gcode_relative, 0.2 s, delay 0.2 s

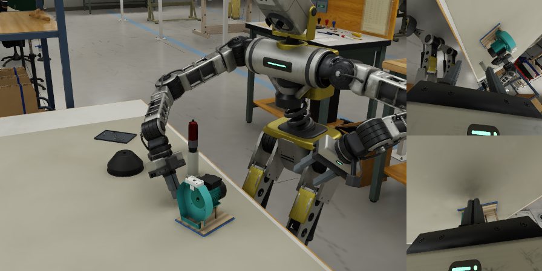R 516 -29 34, -2 49 -87, -100 -5 0, 2. L 382 337 196, 9 -70 -71, 64 -51 58, 56. Base. Camera 1278 920 724, -62 -68 -38, -74 67 1

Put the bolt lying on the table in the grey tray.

T1 G91 G1 X0.2 Y0.0 Z7.7 A0.0 B0.0 C0.0 S4.9
